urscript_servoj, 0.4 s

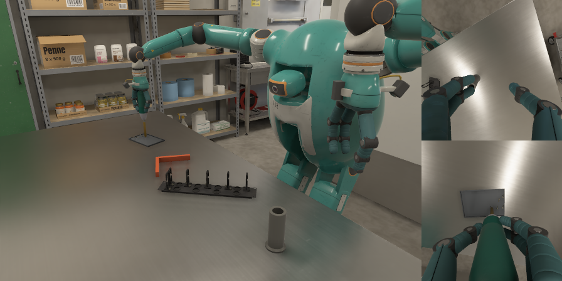R joints 78 93 -82 74 -75 73 -109, 453 -577 903, 0 -1 -100, 29 -96 1, 26, tips 0 -22 145, 12 21 146, -12 21 146. L joints 75 98 -52 104 -77 94 87, 415 429 1033, -1 0 -100, 50 86 0, 60, tips 0 39 146, 12 -37 147, -12 -38 147. Torso joints 464. Base. Camera 889 732 1259, -48 -80 -36, -85 52 -2
servoj([1.3584, 1.6155, -1.4263, 1.2979, -1.3046, 1.2773, -1.9053]) # right
rq_move(202) # right
set_thumb([0.000, -0.022, 0.145]) # right
set_index([0.012, 0.021, 0.146]) # right
set_middle([-0.012, 0.021, 0.146]) # right
servoj([1.3070, 1.7082, -0.9054, 1.8123, -1.3370, 1.6443, 1.5207]) # left
rq_move(135) # left
set_thumb([0.000, 0.039, 0.146]) # left
set_index([0.012, -0.037, 0.147]) # left
set_middle([-0.012, -0.038, 0.147]) # left
set_torso([0.464])
set_base([0.000, 0.000, 0.0000])

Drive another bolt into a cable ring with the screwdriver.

servoj([1.3722, 1.6085, -1.4120, 1.3938, -1.3404, 1.2780, -1.8585]) # right
rq_move(231) # right
set_thumb([0.000, 0.005, 0.134]) # right
set_index([0.012, -0.001, 0.137]) # right
set_middle([-0.012, -0.001, 0.137]) # right
rq_move(134) # left
set_index([0.012, -0.038, 0.147]) # left
